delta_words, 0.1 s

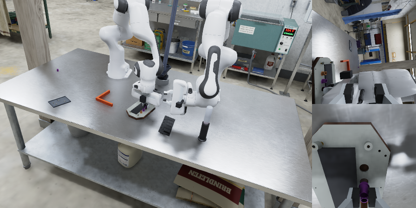R 5 800 1225, 0 100 -1, 85 -1 -52, 12. L 109 663 1113, -100 0 2, 0 -99 14, 30. Camera 842, 5 54 84, 100 -8 0

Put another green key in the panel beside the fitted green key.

R down 3 close 11 L right 0
